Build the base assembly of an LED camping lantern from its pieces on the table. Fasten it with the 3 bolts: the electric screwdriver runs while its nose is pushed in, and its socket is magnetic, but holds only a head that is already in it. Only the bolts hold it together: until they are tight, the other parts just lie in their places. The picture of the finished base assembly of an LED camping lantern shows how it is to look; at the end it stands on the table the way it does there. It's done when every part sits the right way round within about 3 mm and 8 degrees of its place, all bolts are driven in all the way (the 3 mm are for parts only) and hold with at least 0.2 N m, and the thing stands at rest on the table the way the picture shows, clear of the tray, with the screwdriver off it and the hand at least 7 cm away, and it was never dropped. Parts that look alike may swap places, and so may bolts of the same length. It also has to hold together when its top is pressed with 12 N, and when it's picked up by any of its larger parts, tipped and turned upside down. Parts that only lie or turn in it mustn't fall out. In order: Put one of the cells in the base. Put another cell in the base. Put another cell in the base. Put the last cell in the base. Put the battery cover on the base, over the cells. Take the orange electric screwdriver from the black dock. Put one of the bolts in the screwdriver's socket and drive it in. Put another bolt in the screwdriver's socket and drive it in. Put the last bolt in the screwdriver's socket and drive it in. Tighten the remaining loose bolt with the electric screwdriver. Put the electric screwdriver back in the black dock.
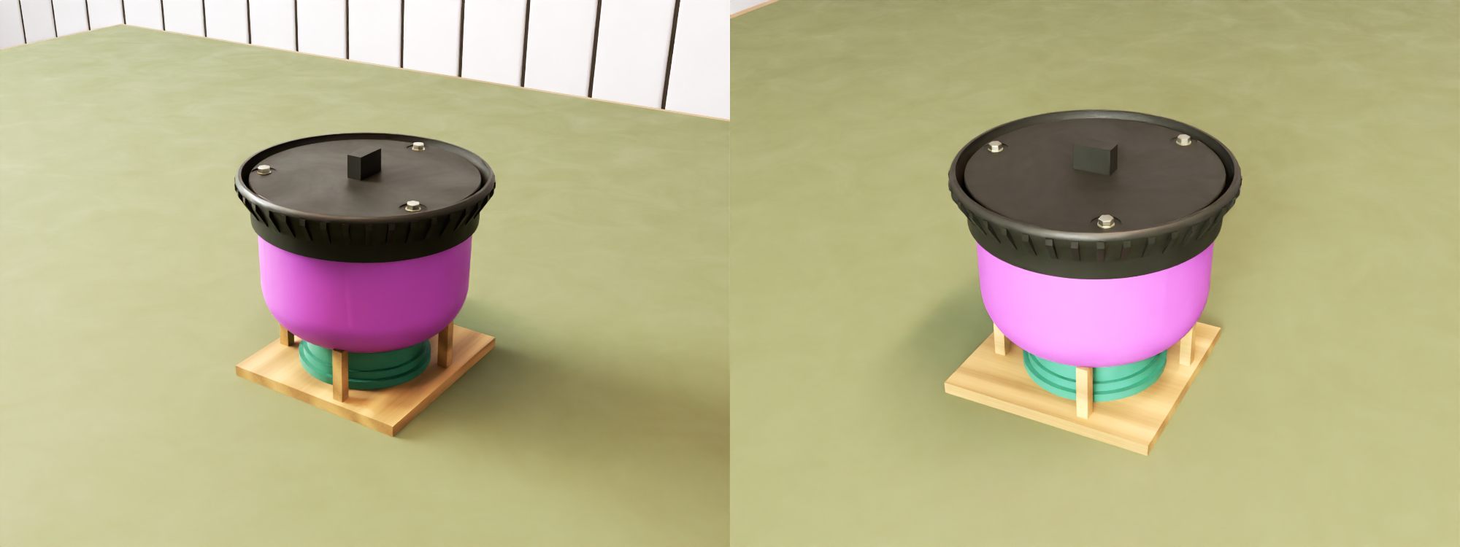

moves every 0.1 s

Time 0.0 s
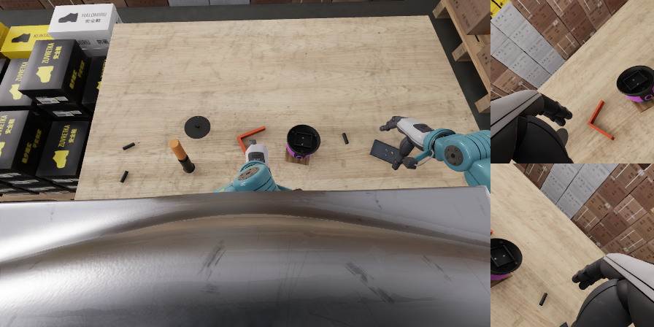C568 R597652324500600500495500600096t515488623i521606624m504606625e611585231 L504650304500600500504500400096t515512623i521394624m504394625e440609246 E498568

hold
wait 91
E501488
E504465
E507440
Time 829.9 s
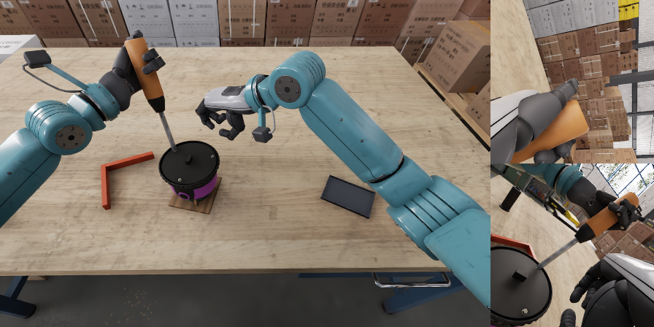C550 R486590347478597513417474549004t517533607i518561608m506544574e569580291 L466551360586458529510457410000t566404578i520472580m504474567e391584265 E500550

L497499506
L499496502
L500493500500499500500
L500492500
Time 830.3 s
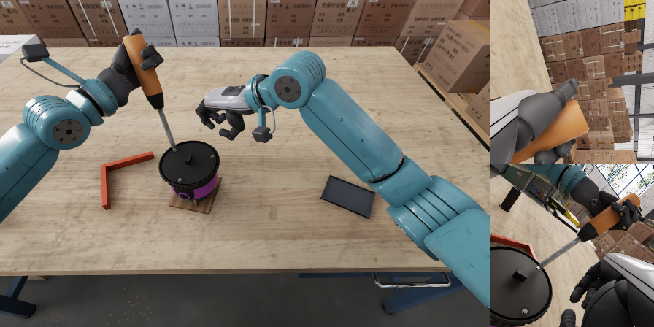C550 R486590347478597513417474549004t517533607i518561608m506544574e569580291 L465550362585457531510455411000t566404578i520472580m504474567e392583266 E500550

L500492499
L499493500
L500496500
hold
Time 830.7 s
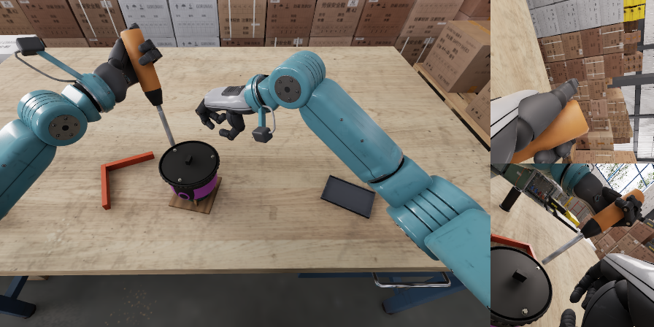C550 R486590347478597513417474549004t517533607i518561608m506544574e569580291 L465548362585457531510455411000t566404578i520472580m504474567e392583267 E500550

hold
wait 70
R501500497 L501498497
R503499491 L503493490501500502500
R505499485 L508489481504501503500
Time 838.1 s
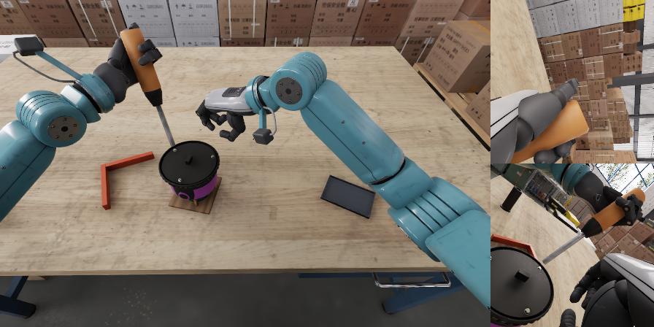C550 R486590346478597513417474549004t517533607i518561608m506544574e570580290 L466547360585458531510456411000t566404578i520472580m504474567e392584266 E500550

R505500484 L512488472507501504500
R504500488 L515490465509500505500
L516491462510500506500
L516492462510500506500
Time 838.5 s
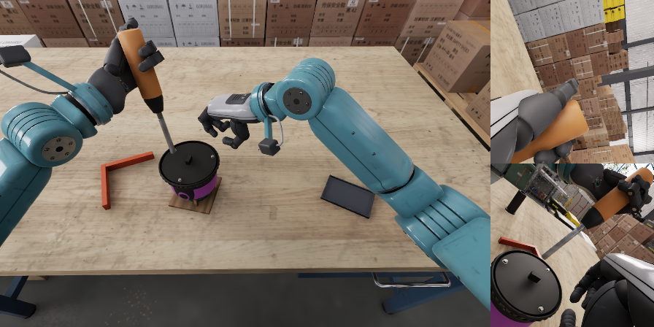C550 R488590341478597513417474549004t517533607i518561608m506544574e572582288 L471543346588460526513468406000t566404578i520472580m504474567e394590260 E500550

L515494464509501506500
L514496468509501505500
L512498472508501504500
L510501475506501504500e501507487
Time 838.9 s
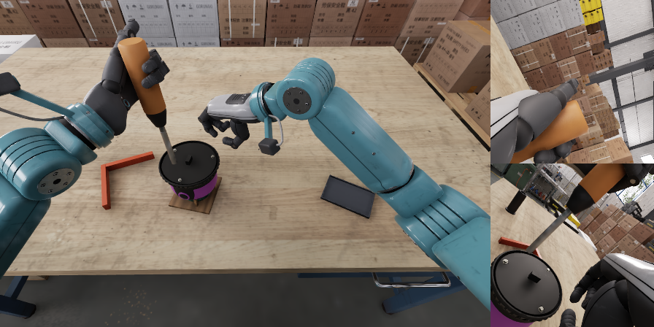C550 R488590341478597513417474549004t517533607i518561608m506544574e572582288 L477541332591463520514481403000t566404578i520472580m504474567e397595254 E500550

L508504479505501503500e499506487
L507507483504500503500
L505510490503500502500
L503509495
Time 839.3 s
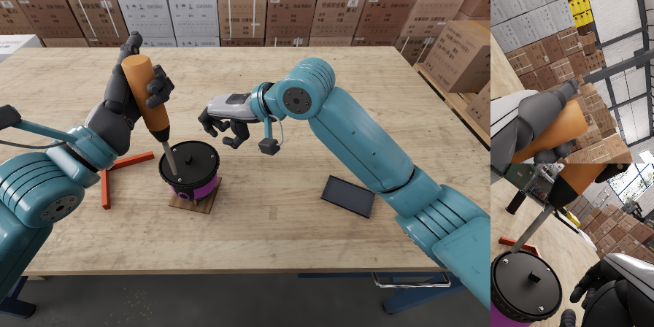C550 R488589341478597513417474549004t517533607i518561608m506544574e572582288 L480544325592465518515488402000t566404578i520472580m504474567e398598248 E500550

L501506499
L500501500
hold
hold
hold
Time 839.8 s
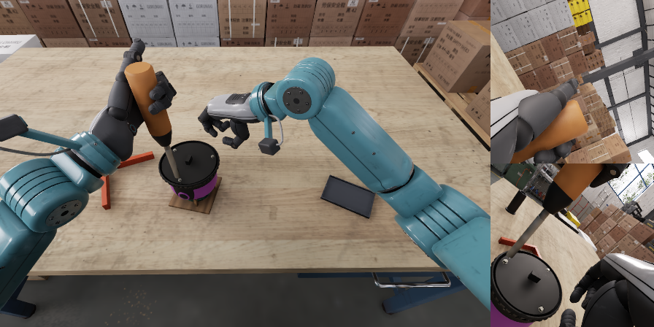C550 R488589341478597513417474549004t517533607i518561608m506544574e572582288 L480546325592465518514488402000t566404578i520472580m504474567e398599247 E500550

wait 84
L502500499501500501500
L504502497502500502500
L505503496502500503500
hold
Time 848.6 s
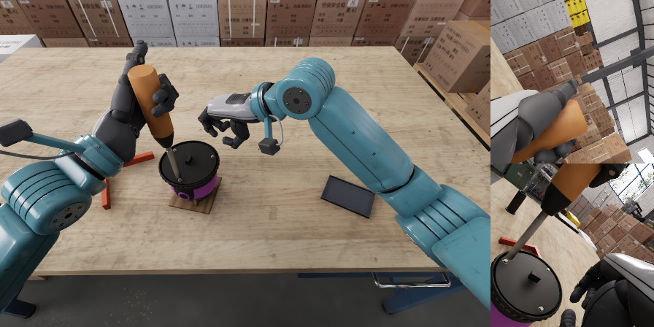C550 R488589341478597513417474549004t517533607i518561608m506544574e572582288 L481546324593466517515490402000t566404578i520472580m504474567e398599247 E500550

hold
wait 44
L501501499
L501502499
L501502499
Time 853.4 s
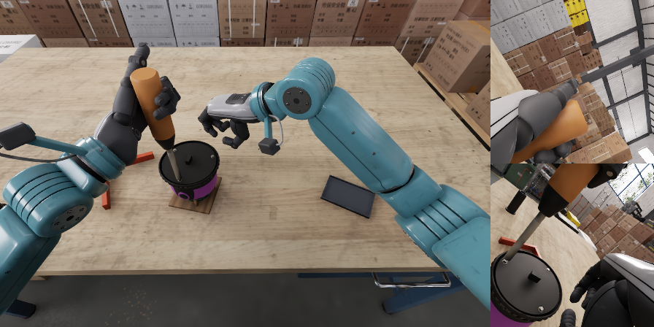C550 R488589341478597513417474549004t517533607i518561608m506544574e572582288 L481547323593467517515491402000t566404578i520472580m504474567e398600246 E500550

L500502500
hold
L500501500
hold
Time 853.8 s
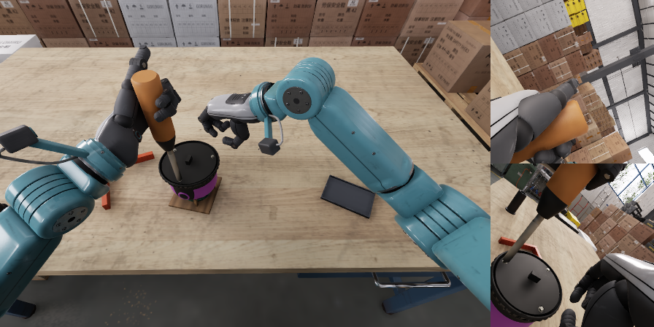C550 R488589341478597513417474549004t517533607i518561608m506544574e572582288 L481548323593467517515491402000t566404578i520472580m504474567e398600246 E500550

hold
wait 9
L501501500
L501504500
L500508500
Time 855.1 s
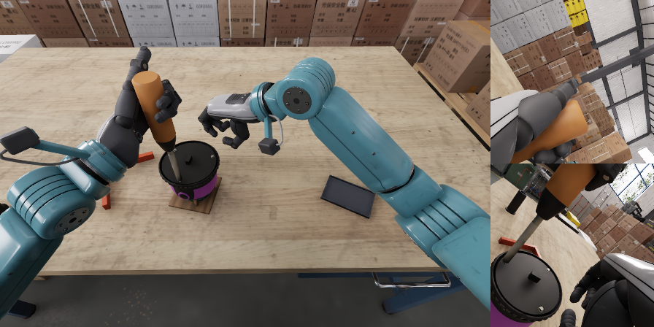C550 R488589341478597513417474549004t517533607i518561608m506544574e572582288 L482548323593467517515491401000t566404578i520472580m504474567e398600246 E500550

L500512500
R500501500 L499512501
hold
L499509503
